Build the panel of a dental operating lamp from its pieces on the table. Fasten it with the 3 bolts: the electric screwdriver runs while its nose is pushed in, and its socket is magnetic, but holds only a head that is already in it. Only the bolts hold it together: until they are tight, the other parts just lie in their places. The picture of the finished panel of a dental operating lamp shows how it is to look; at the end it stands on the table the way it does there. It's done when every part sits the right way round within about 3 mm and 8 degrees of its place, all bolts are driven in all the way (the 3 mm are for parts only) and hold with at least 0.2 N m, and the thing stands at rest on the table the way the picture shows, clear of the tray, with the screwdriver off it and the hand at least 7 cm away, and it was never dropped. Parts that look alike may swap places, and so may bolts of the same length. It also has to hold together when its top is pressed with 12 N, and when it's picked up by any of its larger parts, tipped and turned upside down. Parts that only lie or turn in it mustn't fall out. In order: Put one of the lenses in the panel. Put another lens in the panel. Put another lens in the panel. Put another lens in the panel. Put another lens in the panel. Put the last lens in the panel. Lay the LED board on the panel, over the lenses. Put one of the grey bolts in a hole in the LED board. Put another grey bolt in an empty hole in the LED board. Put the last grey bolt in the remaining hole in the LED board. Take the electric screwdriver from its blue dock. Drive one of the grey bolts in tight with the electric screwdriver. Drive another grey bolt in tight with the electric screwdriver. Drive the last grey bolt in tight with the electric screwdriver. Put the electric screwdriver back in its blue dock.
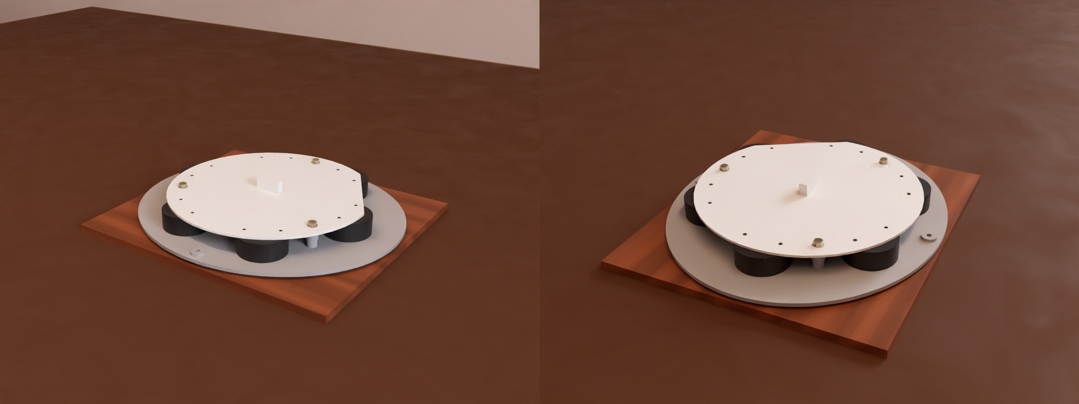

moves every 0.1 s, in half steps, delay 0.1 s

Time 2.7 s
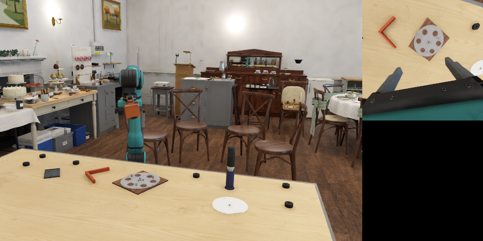C513 R442599614501600500599499517110

R501498503
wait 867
B502505500
B505516500
B510528500
B514539500
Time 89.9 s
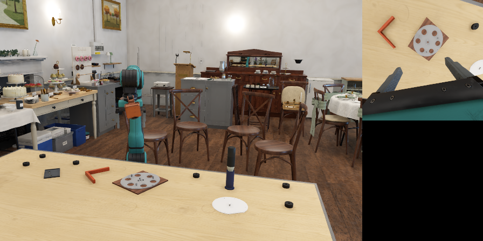C513 R446599614501600500599499517110

R502498501 B517548500
B519555500
B521560500
B522562500
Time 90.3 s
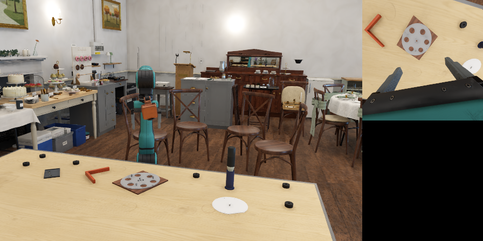C513 R464599610501600500599499517110

B522562500
B520559501
B518553501
B516544500
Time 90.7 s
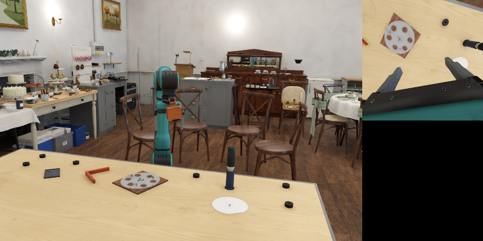C513 R492599606501600500599499517110

B513534500
B508523500
B503511500
hold
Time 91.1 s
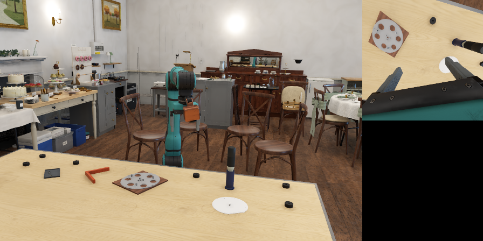C513 R508599603500600500599500517110

hold
hold
hold
hold
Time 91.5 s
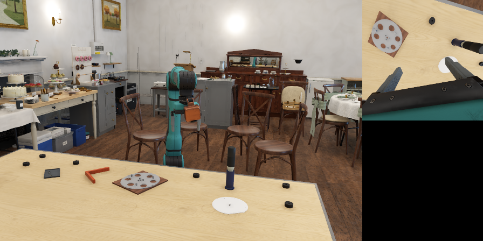C513 R508599603501600500599499517110

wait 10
R499494502
R499486502
R501478503
R502474505
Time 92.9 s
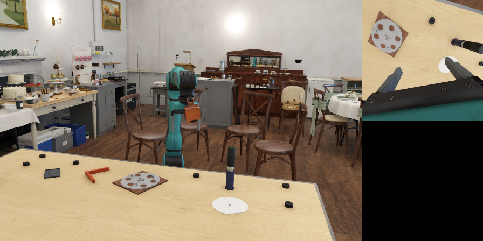C513 R508598603501600500599499517110

R504480509
R507502520
R513530530500498500493
R520560543500494500500
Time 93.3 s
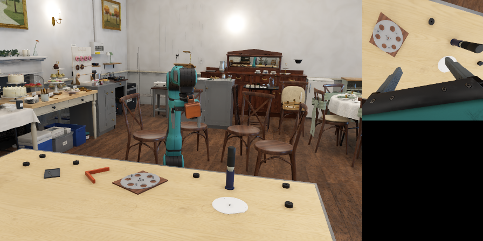C513 R509597605501600500599499517109

R525582550500488500490
R526600557500484500500
R526608562500482500490
R527614564500480500500
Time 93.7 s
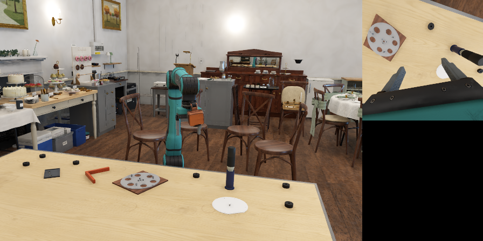C513 R513610612500600500597500523084

R530616566500478500490
R530618566500478500500
R533618565498478499490
R531618565498480499500
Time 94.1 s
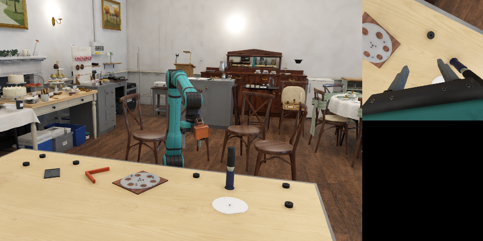C513 R518629623500600500594500535064

R529618564500480500491
R528620561501480498500
R526616553501482498500
R520606543501486498500
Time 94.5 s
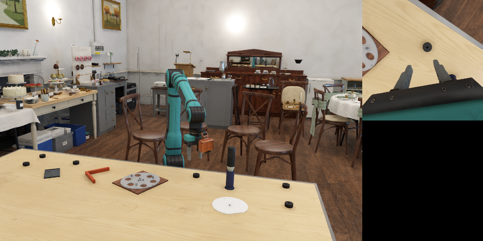C513 R522649633500600500589500545054

R513586530
R506562519
R501540510498498499503
hold
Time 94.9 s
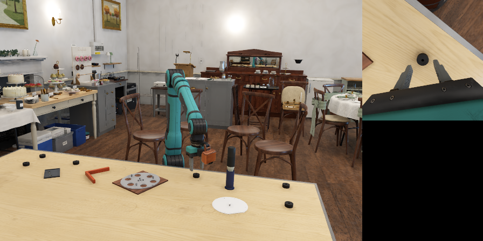C513 R525662637500600501587499549054

R501508503500500500495
hold
hold
hold
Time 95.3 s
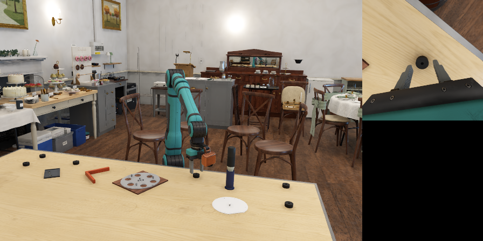C513 R525665638501600501587499550052

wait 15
R499498502498500499496
R499504502
R499510502498500499496
R499520502
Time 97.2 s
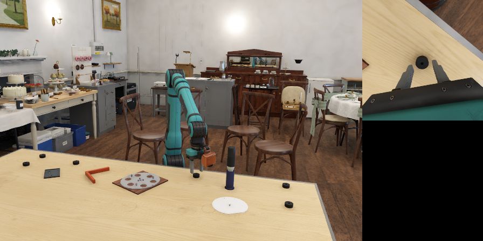C513 R525665638501600500587499549048

R499524502
R499524502
R498520504
hold
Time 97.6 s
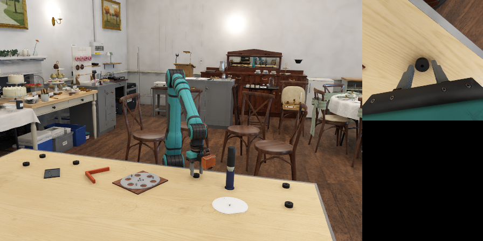C513 R525670638501600500587499549045

R499504502500500500503
hold
R500498500500500500496
hold
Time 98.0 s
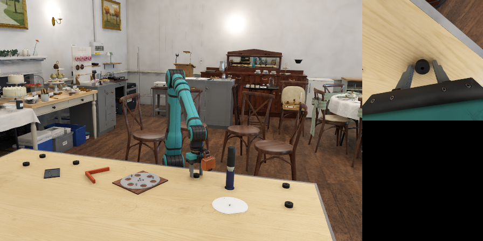C513 R524671638501600500587499549048

R499498502500500500496
hold
R499498502500500500496
hold
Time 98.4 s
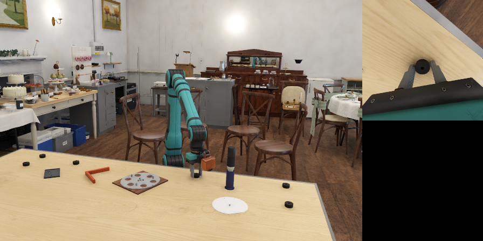C513 R524671638501600500587499549036

R500498500500500500496
hold
R499498502500500500496
hold
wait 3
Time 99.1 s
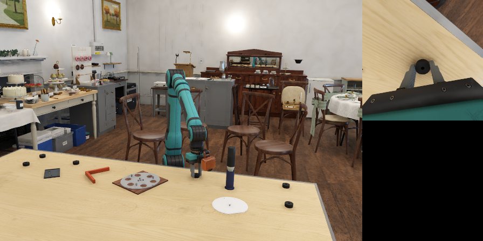C513 R524671638501600500587499549035

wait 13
R500490500
R499480502
R493462501
R484446500499498502500
R467440498499496502500
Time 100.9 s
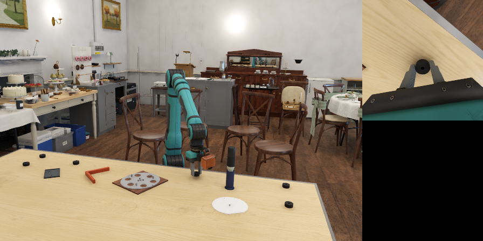C513 R524666638501600500587499550035

R452444497500492500500
R428454495500488500500
R408462493500484500500
R387472494500480500500
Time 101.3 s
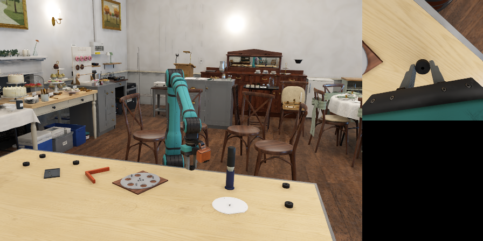C513 R514658637501600500584499555035

R375482491500478500500
R367490489500476500500
R361496488499476502500
R359500487499476502500
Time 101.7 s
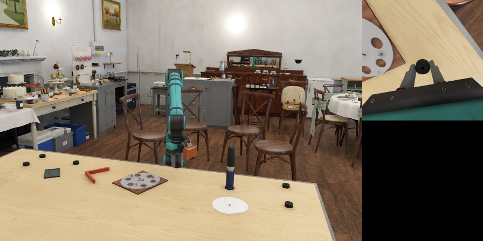C513 R493656635502600500576498565035

R362506487501476503500
R371514487501478503500
R385522490501480503500
R408530493
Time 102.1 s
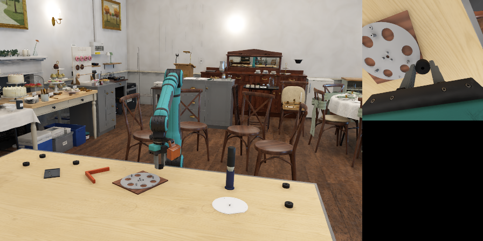C513 R472658632502600500567499574035

R434540496500492500500
R461542497
R481538501
R495524502
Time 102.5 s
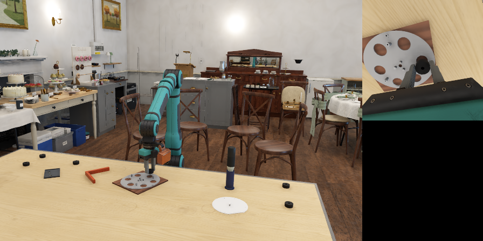C513 R463665632502600500565498576035

R499512502
hold
hold
hold
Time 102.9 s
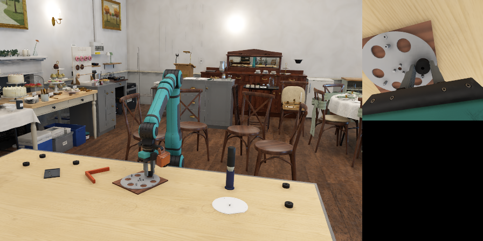C513 R463667632502600500565499576035

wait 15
R503500504499498502500
R504504502
R504506502
R502506501499500502500
R501506503
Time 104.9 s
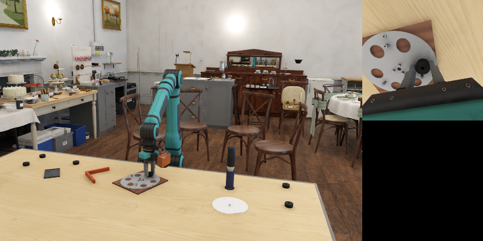C513 R463668632501600500564499577035

R501504503
R503502504
hold
hold
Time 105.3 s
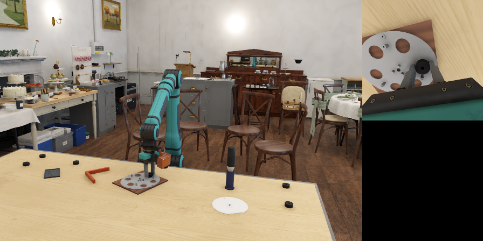C513 R463668632501600500564500577035

R501500503
hold
R499500502
hold
R502498501
hold
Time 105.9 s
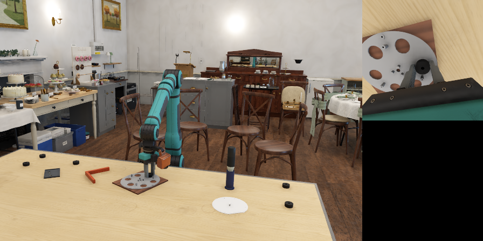C513 R463669632501600500564500577035

R501498503
hold
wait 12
R502498501502500501514
R502498501502500501509
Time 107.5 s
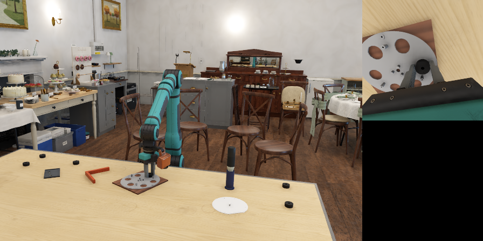C513 R463669632501600500564500577035

hold
hold
R499498502
hold
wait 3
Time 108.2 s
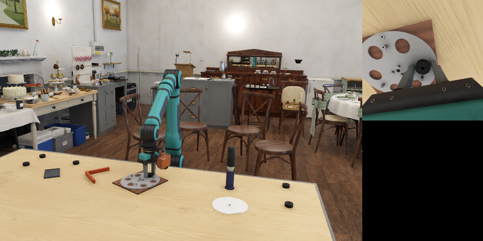C513 R463669632500600500564499577044

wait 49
R502494501
R502486501
R500474504498500499500
R492456507
R474446515498504499500
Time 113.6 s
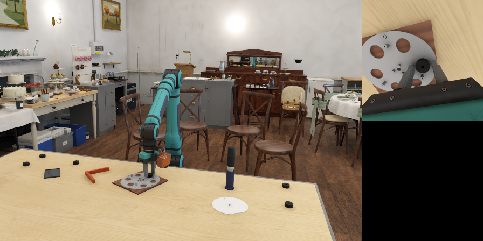C513 R463666632501600500564500577044

R445448525500508500500
R416456537500518500504
R397468544500528500500
R387478550500538500500
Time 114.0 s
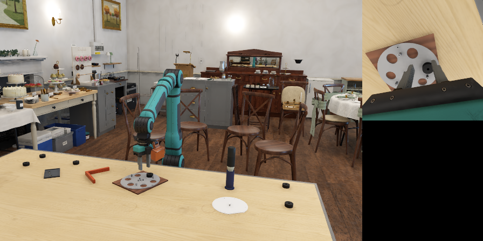C513 R454659636501600500568499573048

R384488551502544501500
R384496551502546501500
R384498551501548503500
R384500551501548503500
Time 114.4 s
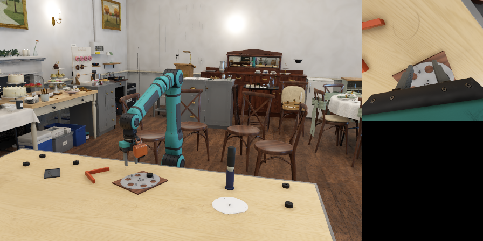C513 R432657644502600500585499552048

R386498552501548503500
R386500552501548503500
R386500552499550502500
R386500552499550502500
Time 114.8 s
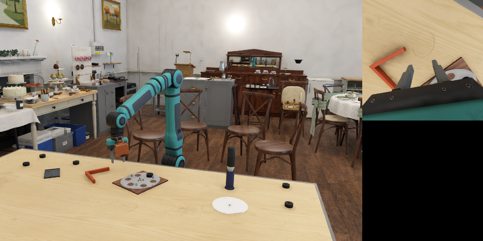C513 R416658651501600499595499530048

R386498552502550501500
R384498551502548501505
R385498549502548501500
R384498551501548503500
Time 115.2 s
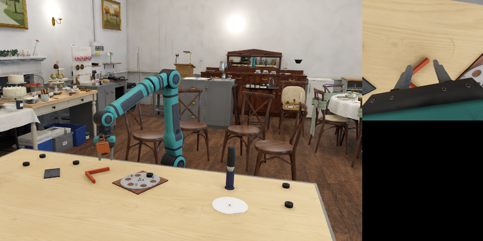C513 R397658659502600499600498503053

R384498551501548503500
R383498553501548503500
R383500553501550503500
R381502552501548503503
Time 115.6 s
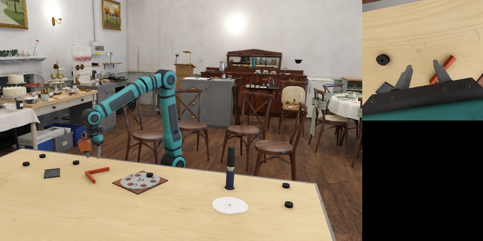C513 R378658667501600499597499476053

R379508551502542501500
R385514549500534500500
R402526542500524500496
R425532534
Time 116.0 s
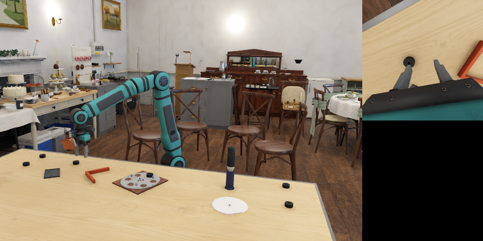C513 R359659675501600499589498455056

R455532521501508503500
R477526513
R492514507
R498506504
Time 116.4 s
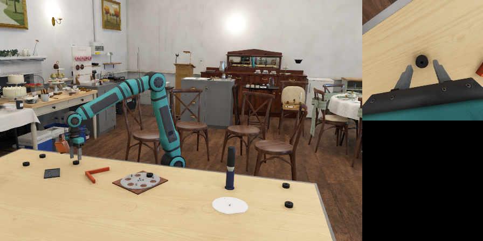C513 R351665678501600499587499450052

hold
hold
hold
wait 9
R501500503500500500496
